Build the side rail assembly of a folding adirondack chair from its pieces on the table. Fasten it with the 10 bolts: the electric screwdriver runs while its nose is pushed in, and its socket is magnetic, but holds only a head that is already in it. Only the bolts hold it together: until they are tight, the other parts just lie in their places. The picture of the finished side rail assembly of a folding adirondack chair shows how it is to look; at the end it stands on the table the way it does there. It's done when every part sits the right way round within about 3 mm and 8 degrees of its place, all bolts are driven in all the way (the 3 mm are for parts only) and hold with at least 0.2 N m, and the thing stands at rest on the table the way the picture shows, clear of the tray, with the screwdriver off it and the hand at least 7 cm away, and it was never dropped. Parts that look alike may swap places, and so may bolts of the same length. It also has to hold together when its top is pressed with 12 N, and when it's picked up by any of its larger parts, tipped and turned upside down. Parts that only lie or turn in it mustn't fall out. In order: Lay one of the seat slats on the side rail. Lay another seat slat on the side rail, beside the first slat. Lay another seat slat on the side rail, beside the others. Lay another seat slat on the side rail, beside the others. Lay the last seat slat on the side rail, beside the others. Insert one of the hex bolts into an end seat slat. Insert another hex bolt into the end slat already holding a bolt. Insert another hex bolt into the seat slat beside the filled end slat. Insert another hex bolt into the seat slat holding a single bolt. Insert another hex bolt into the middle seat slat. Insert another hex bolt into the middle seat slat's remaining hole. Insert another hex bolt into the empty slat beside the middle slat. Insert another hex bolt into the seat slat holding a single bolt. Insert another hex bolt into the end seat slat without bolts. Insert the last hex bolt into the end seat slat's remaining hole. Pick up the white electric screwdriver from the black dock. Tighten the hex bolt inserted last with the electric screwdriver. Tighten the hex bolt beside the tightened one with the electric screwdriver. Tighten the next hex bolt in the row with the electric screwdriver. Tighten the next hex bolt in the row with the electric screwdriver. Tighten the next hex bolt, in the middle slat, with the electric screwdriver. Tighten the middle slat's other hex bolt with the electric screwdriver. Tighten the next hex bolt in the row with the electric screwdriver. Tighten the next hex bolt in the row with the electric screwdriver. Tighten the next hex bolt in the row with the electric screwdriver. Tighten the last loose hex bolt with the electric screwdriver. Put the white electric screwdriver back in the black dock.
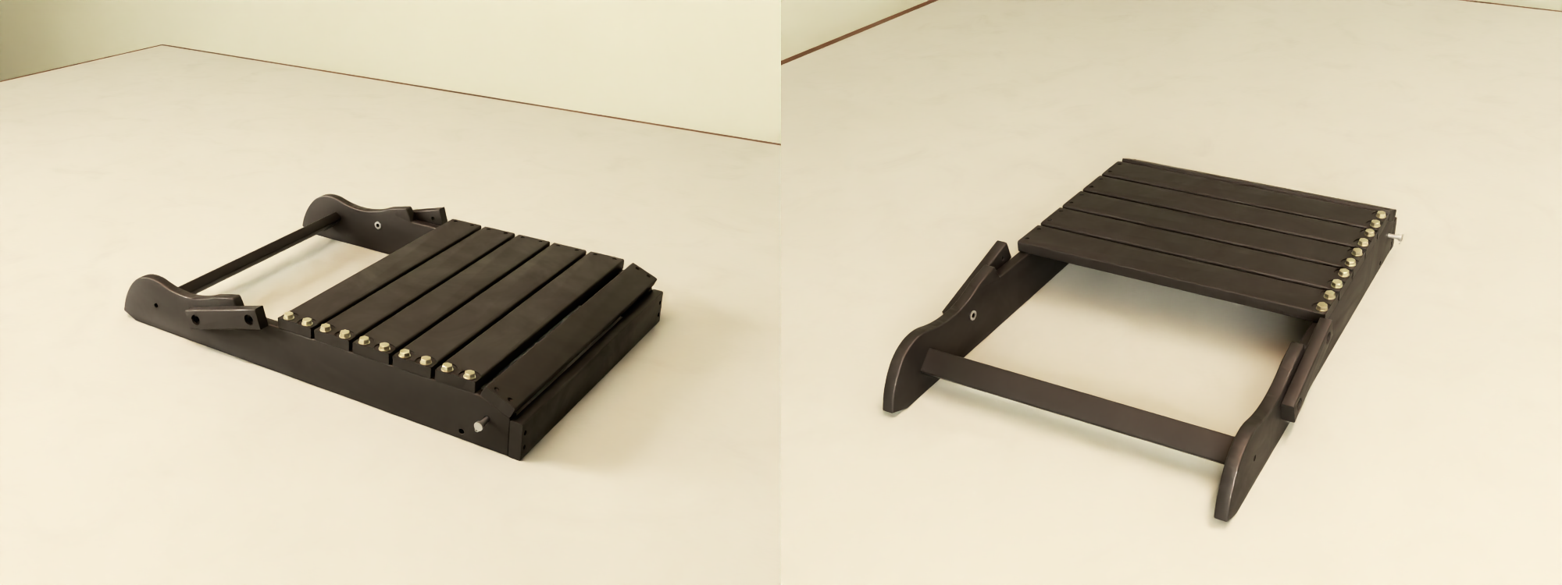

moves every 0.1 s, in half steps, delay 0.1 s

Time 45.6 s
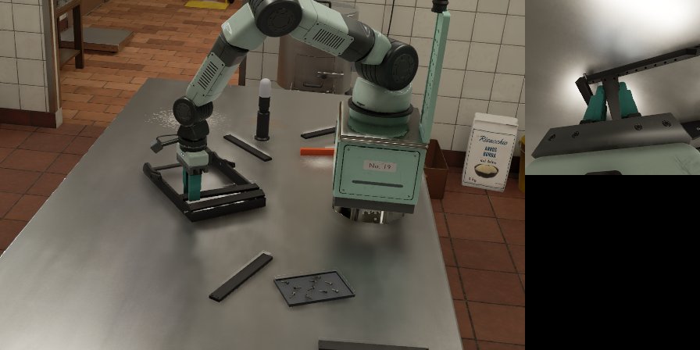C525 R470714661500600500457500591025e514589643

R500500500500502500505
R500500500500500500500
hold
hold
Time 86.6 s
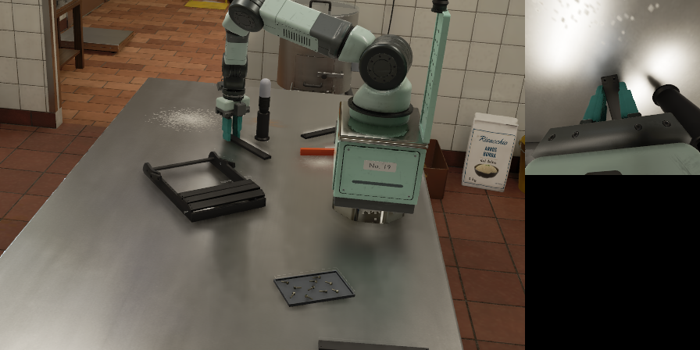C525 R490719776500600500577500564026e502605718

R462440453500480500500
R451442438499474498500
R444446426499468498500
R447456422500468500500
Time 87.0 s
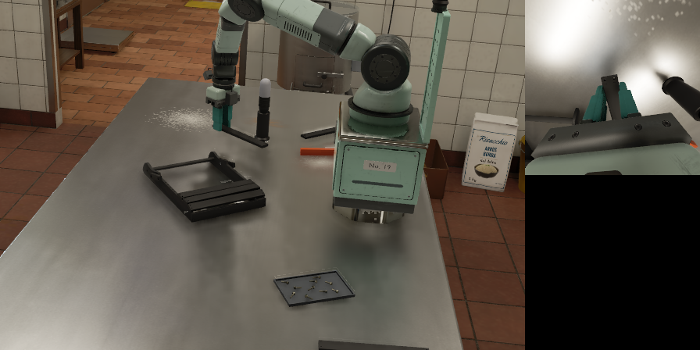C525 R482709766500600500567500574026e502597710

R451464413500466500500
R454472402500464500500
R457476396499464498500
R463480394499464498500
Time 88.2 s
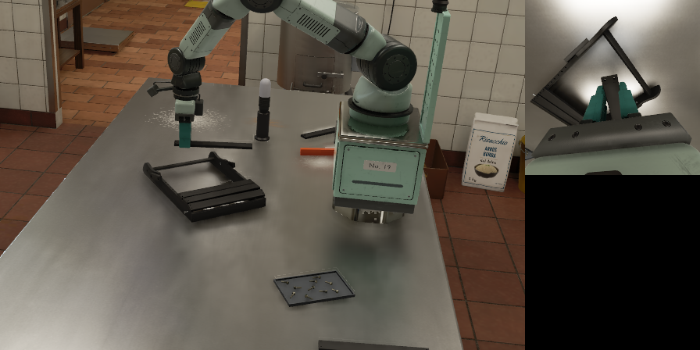C525 R461698703500600500494500600026e507582669

R503522395498462501500
R506530405500466500500
R508538420500470500500
R510546432500474500500
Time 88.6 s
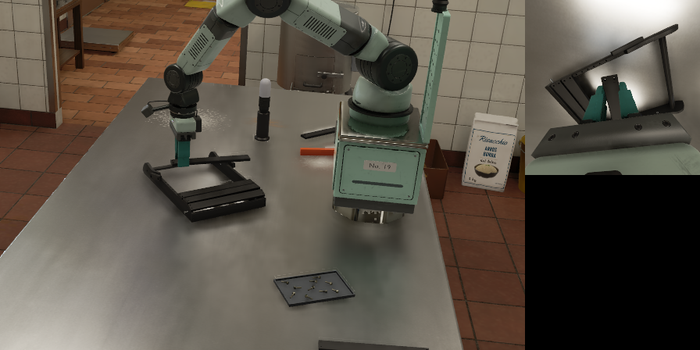C525 R462705680500600500465500594026e510584657

R509540458500484500500
R505530476500492500500
R501516490
hold
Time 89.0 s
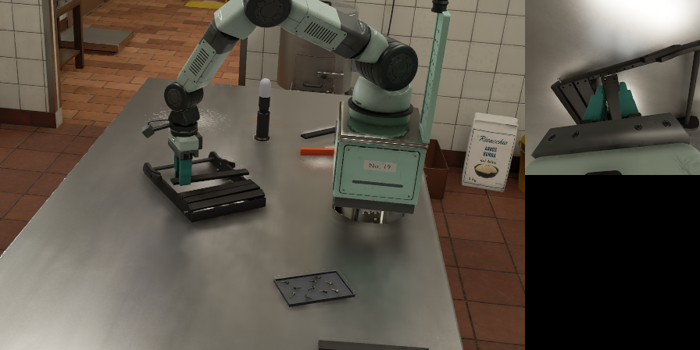C525 R463711673500600500458500591026e509587654

hold
hold
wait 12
R500504500
R500508500
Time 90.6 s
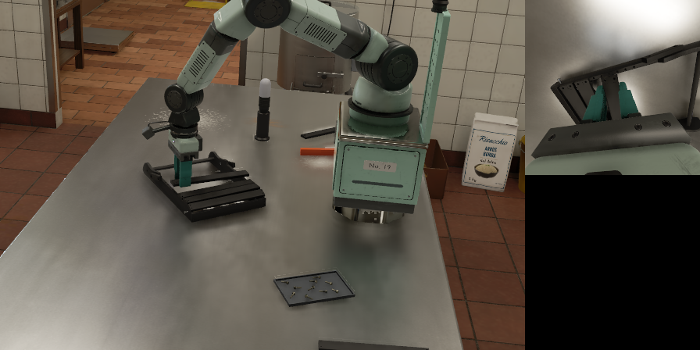C525 R463711673500600500458500591026e509587655

R500512500
R500510500
R499510498
R499508498
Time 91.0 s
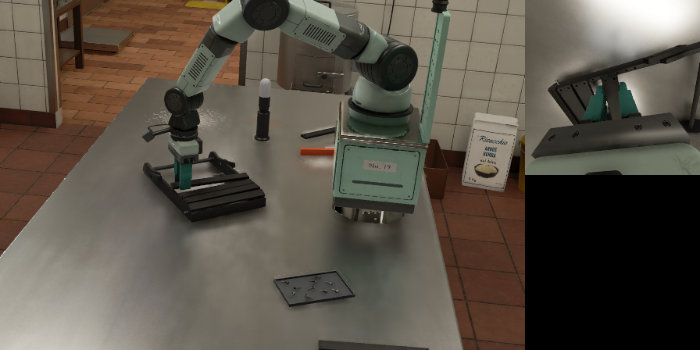C525 R463714673500600500458500591026e508589655

hold
hold
R500500500
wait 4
R500500500500498500514
R500500500500498500505
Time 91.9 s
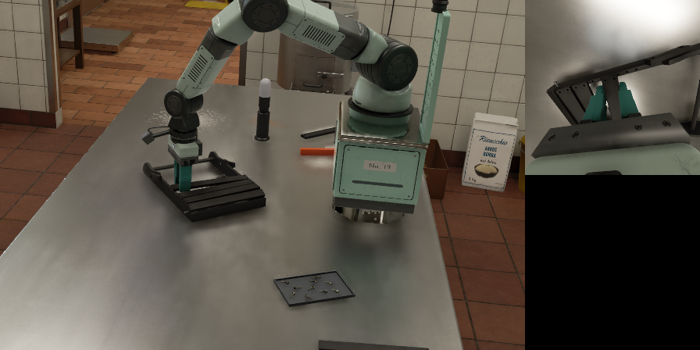C525 R463714673500600500458500591026e507590655

R500500500500500500500
hold
R500500500500500500492
R499500498497500499500
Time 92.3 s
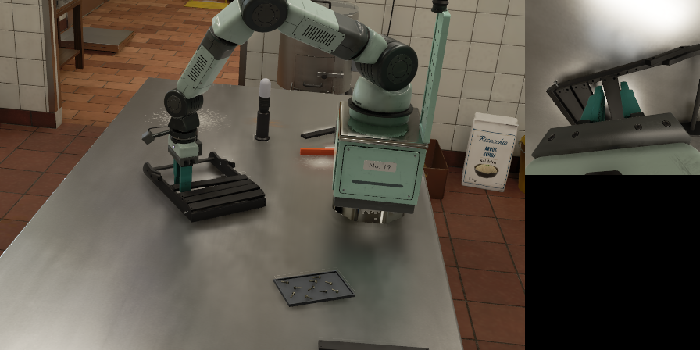C525 R463714673500600500458500591031e507590655

R499500498492500498492
R497498499484498493500
R497496499478498489504
R499494498475498489500
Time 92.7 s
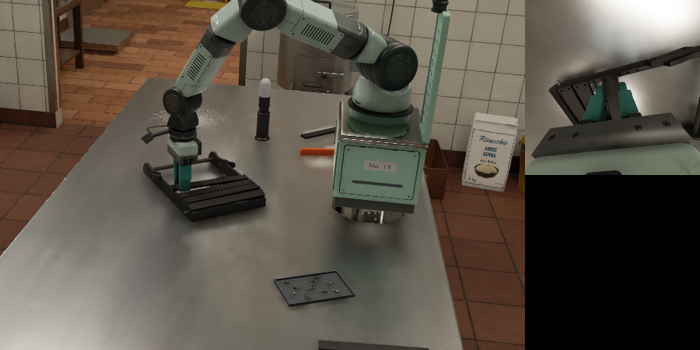C525 R463714673502600494457506590026e506590658

R501494497475498489500
R501494497480498489500
R503496494483496491500
R506496490490494494500
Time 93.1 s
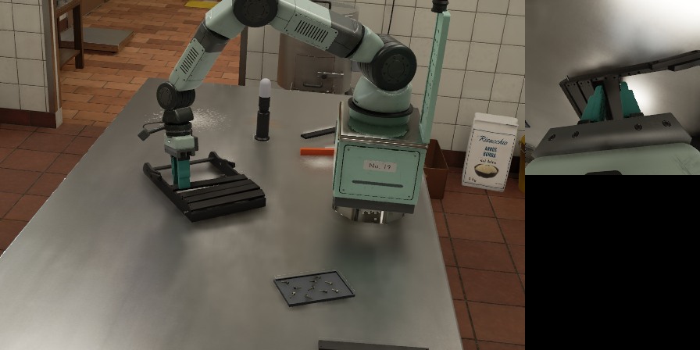C525 R463713672511597477457526587030e502591670

R509498488496492498500
R507498489500492500500
R507498489500492500500
R505498493500494500500
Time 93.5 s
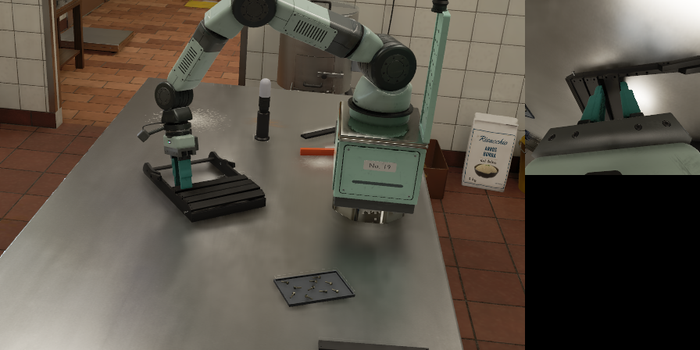C525 R464712670514596475453529583030e502591669

R503500494500496500500
R502502496500496500500
hold
hold
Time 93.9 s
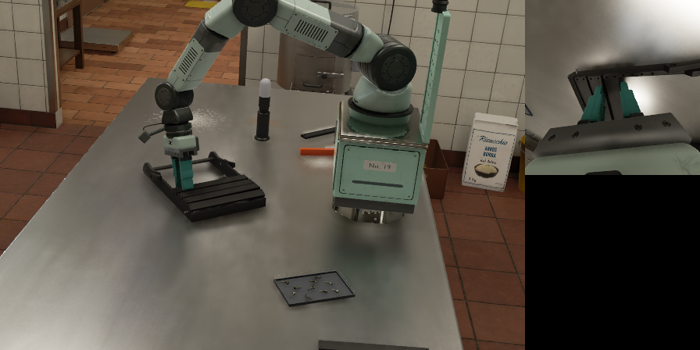C525 R465713669515596475450529582030e503591669

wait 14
R499500498
R501502497
hold
hold
hold
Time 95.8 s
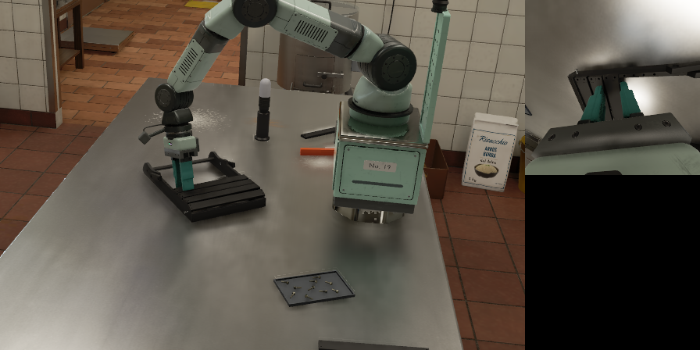C525 R465713669515596475450529582030e503591668

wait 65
R500496500
R498494501
R491482500
R484468500
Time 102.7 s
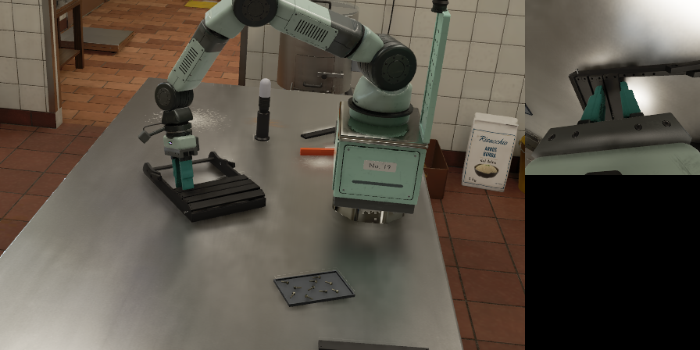C525 R465712669515596475450529582030e503591668

R468452500
R452438504
R438432512
R428430520501500502500
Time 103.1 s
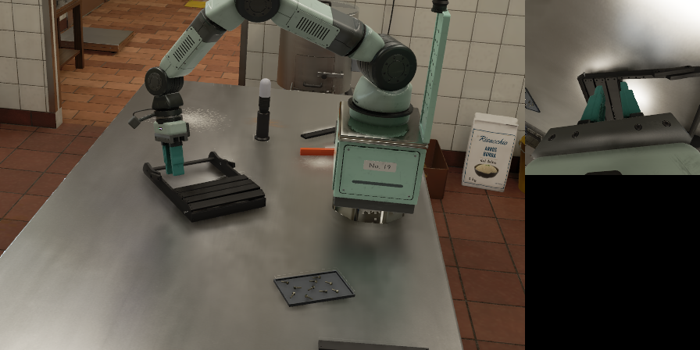C525 R458701669515596475450529582030e504588668

R432434538
R441434554503500501512
R449442572503500501500
R453450579504498502500
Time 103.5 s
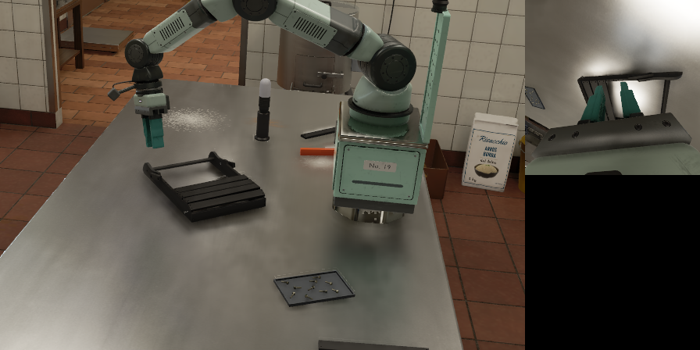C525 R443686680514596477450527582041e503589675

R457456591
R464458594504498502500
R472464596
R478464602504500502500
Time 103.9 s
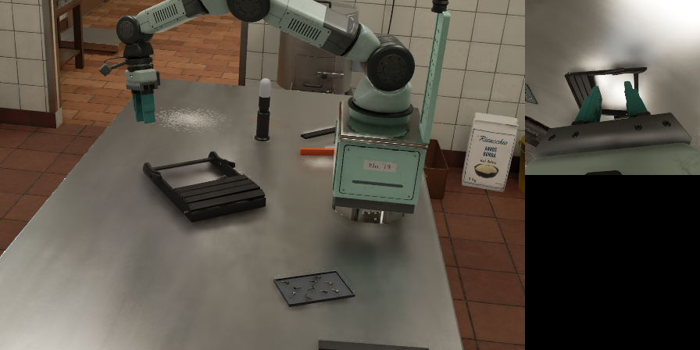C525 R436678697513597479448525582042e501591683

R487470606504500502500
R491470613
R500476613504498502500
R509482605
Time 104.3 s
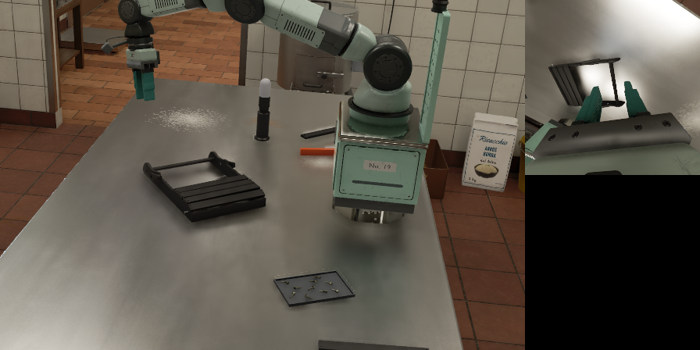C525 R434671720512597481448522582042e499596697

R515486600504500502500
R521488606504500502500
R526490603504498502500
R536492604504498502500
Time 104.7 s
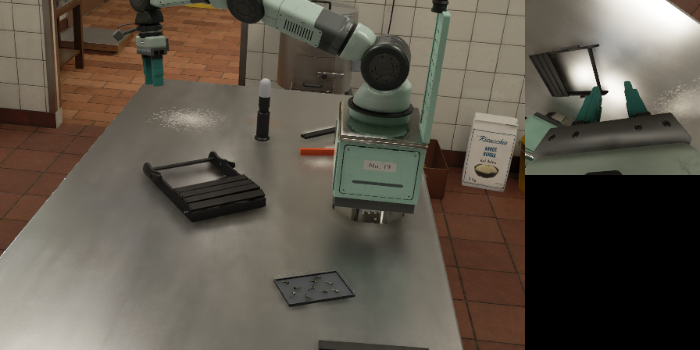C525 R438668741510598484447519583042e501598709

R543494600504500502500
R546494598504500502500
R551496598504498502500
R555498593504498502500
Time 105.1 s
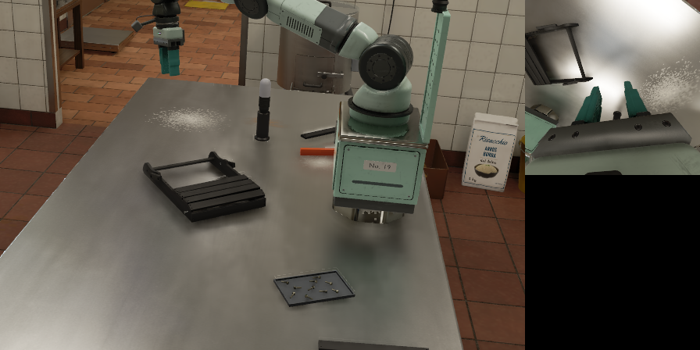C525 R447667762509599486446516583042e505598720

R559504588504500502500e520490532
R564506588504500502500
R569508585504498502500
R573508580504498502500
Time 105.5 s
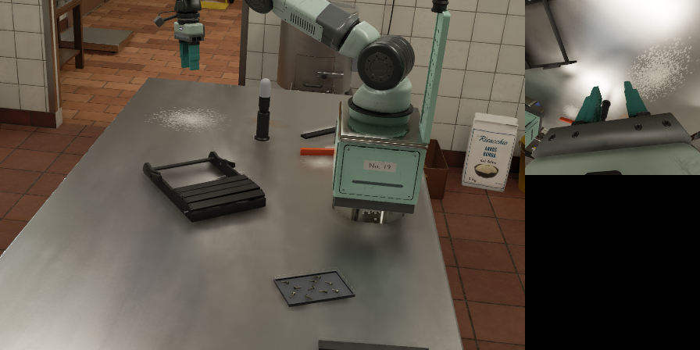C525 R460668781507599489445513583042e509596728

R575510575504500502500
R578512573504500502500
R581514567504498502500
R586516562505498502500
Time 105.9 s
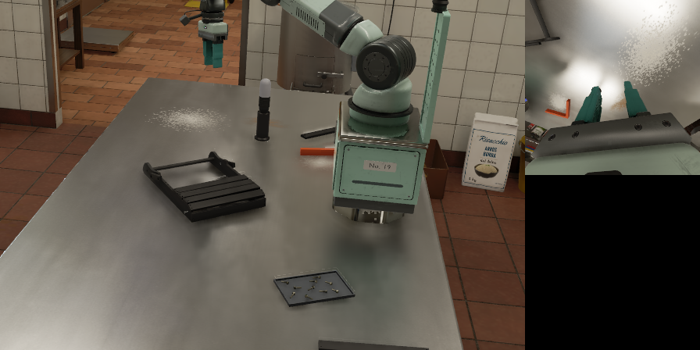C525 R476670796505599491444510582042e516592735

R590518557
R596518551503500501500
R592520545504500502500
R593522542
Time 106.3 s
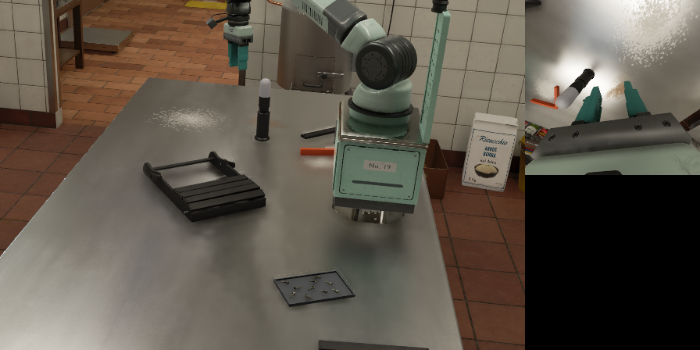C525 R498675809504600494444507582042e524587742

R594528532504498502500
R601538521
R599544508504500502500
R598548499503500501500
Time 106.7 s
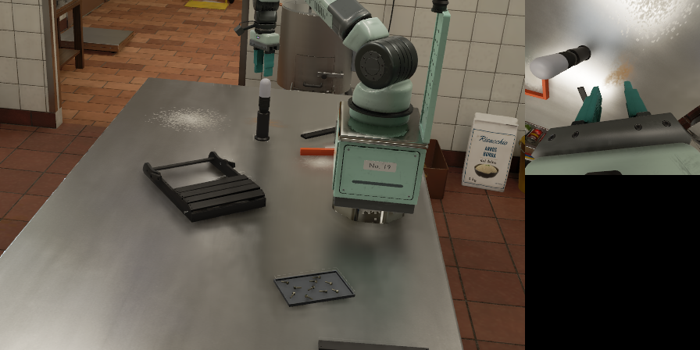C525 R515681813502600496443505582042e529584745

R591550490503498501500
R590556484503498501500
R582558474504500502500
R573556466
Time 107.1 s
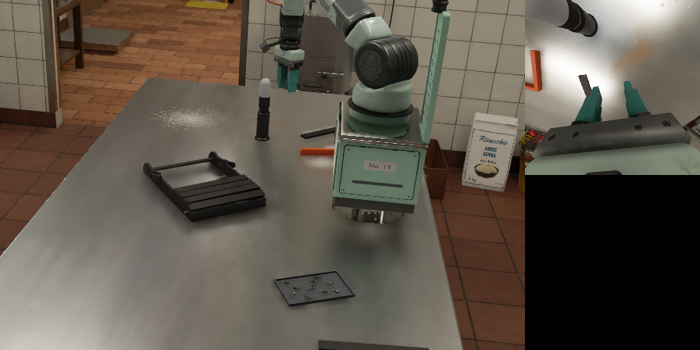C525 R537694810500600498442502582042e538581749

R563562457503500501500
R556570452
R546568451
R535562453
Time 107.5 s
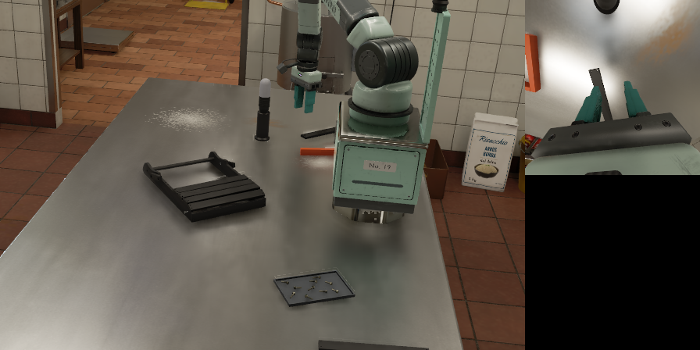C525 R548707800500600500442500582042e543582754

R525548463
R515528478
R507512489
R502504496
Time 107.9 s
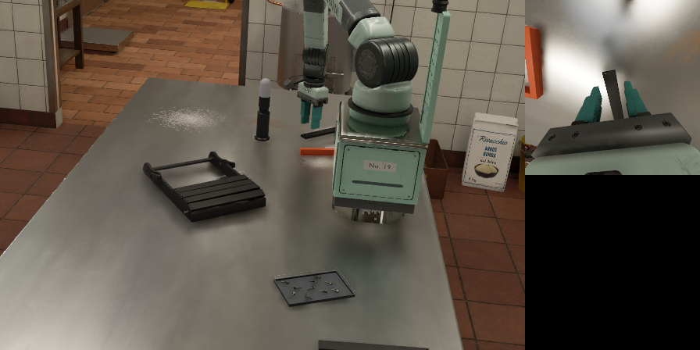C525 R552714795500600500442500582042e546584757

hold
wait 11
R500502500
R502508499
R502514499
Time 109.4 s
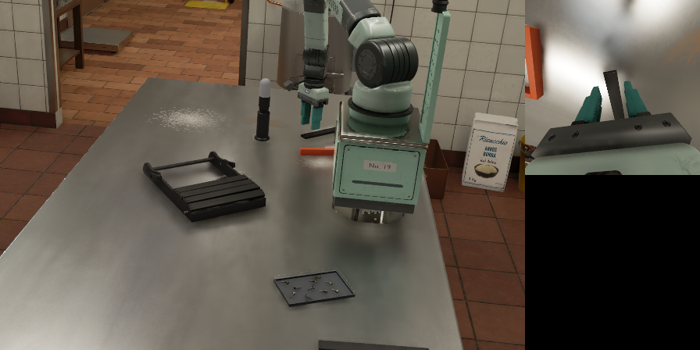C525 R552714795500600500442500582042e546584757

R502524499
R500530500
R500530500
R500522500
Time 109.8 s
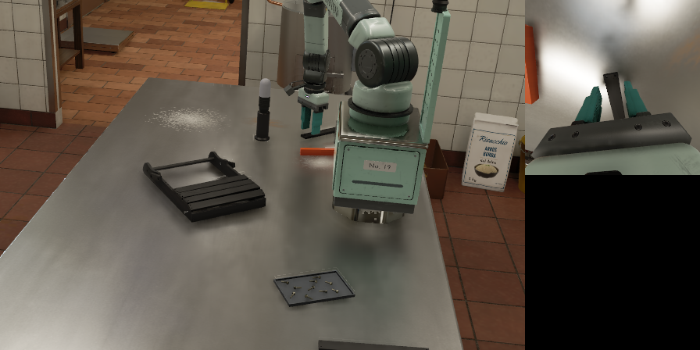C525 R552719794500600499442501582042e546587759

R500516500
hold
R500502500
R500500500501500502492
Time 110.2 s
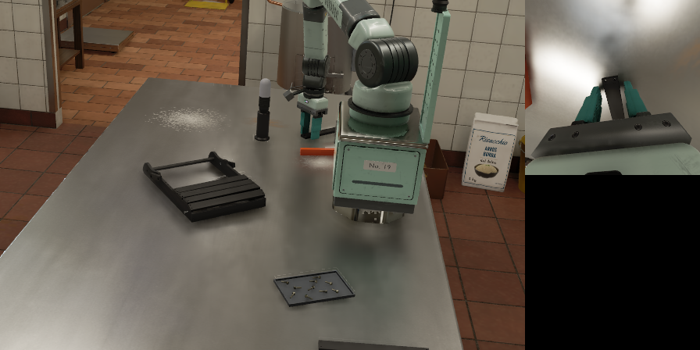C525 R552722794500600499442501582042e547590760

hold
R500500500500500500500
R500500500499500498492
hold
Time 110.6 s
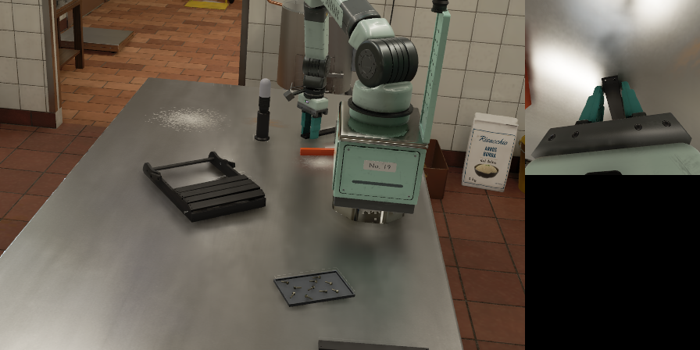C525 R552722794500600500442500582034e547590761

R500500500500500500492
hold
R500500500
hold
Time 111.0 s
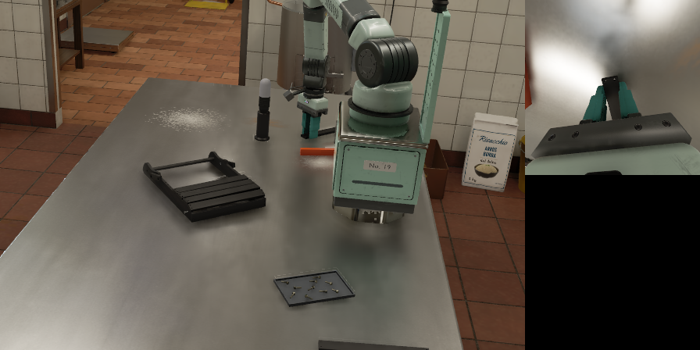C525 R552722794500600500442500582026e547590761

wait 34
R501498502
R498490505
R494476515
R486456528
R479436540
R471424542
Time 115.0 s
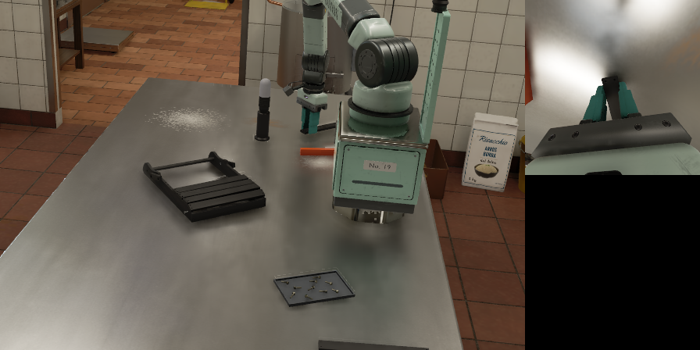C525 R551718798500600500442500582026e545588759

R466418542
R459418542
R450418542500502500500
R444422534
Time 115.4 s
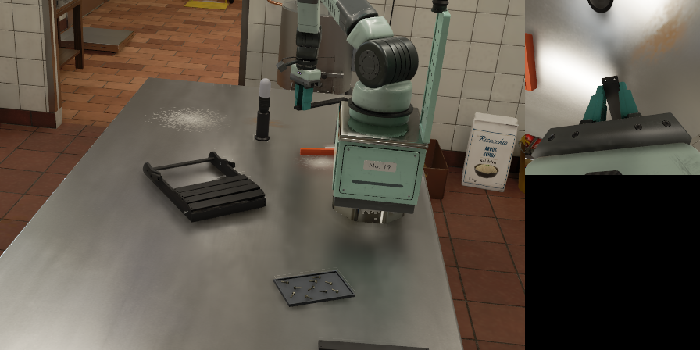C525 R544701807500600500442500582026e541582752

R434422530
R424428525500502500500
R417434520
R412442511500502500500
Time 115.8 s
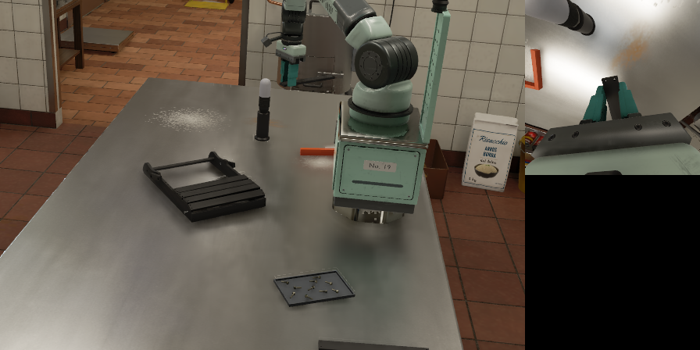C525 R529683814500600499444501583026e535580746

R407444502
R409450494500502500500
R408452488
R408458479500502500500
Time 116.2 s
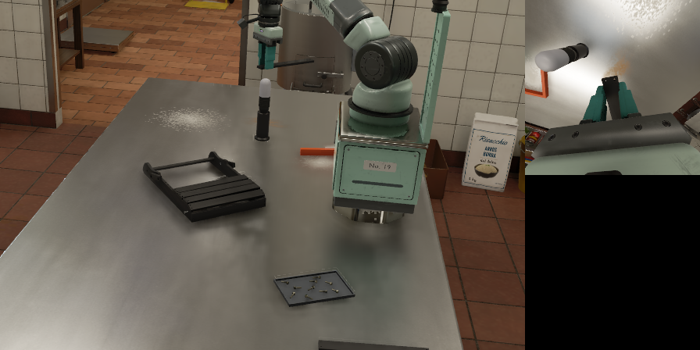C525 R512673814500600499445501583026e530581743

R405462471500502500500
R403464463500504500500
R404464456
R408472451501502502500
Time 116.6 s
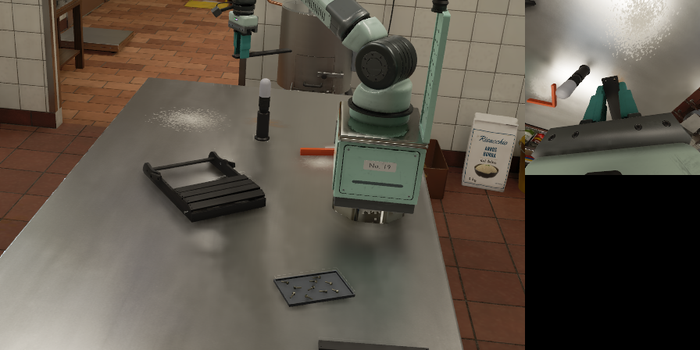C525 R492664809500600499446501584026e524583738

R410478447501502502500
R413482439500502500500
R421482434500502500500
R422482427500502500500
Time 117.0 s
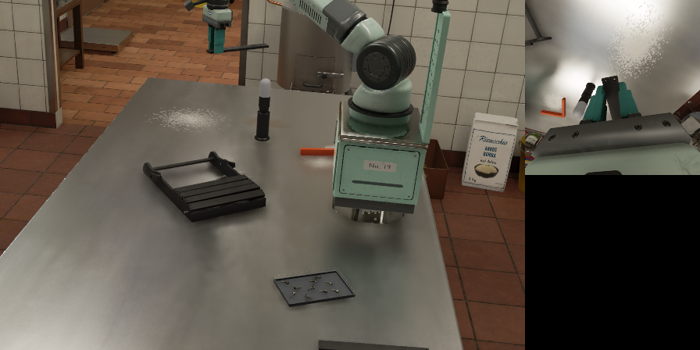C525 R471659796500600500448500585026e516585730

R423484424500502500500
R424492419500502500500
R429500416
R436502412500504500500
